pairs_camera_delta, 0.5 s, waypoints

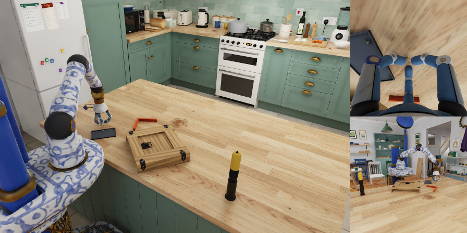R -463 41 1660, 1 87 49, 44 -45 78, 13, tips 0 -14 133, 13 7 133, -13 8 133. Base. Camera 868, 0 -87 -49

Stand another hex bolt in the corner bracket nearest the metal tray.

position x=+0 y=+7 z=-1 rotation rx=+0.1 ry=+21.2 rz=+12.0 grip=+1 thumb thumb_x=+0 thumb_y=+0 thumb_z=+0 index index_x=+0 index_y=+0 index_z=+0 middle middle_x=+0 middle_y=+0 middle_z=+0
